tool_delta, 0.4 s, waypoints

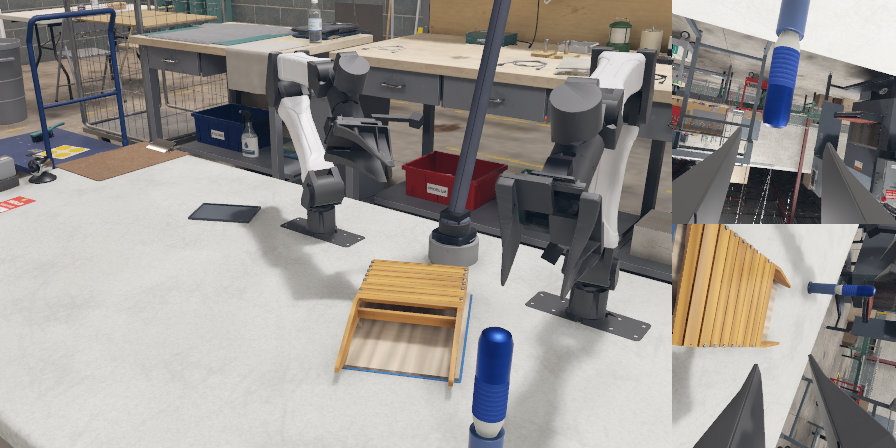R 82 395 1204, 18 51 -84, 28 -85 -46, 39. L 222 378 728, -47 46 -75, 85 0 -53, 66. Camera 618, -1 38 92, 100 2 0

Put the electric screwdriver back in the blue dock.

R500500499500500500500 L484505448500497500500
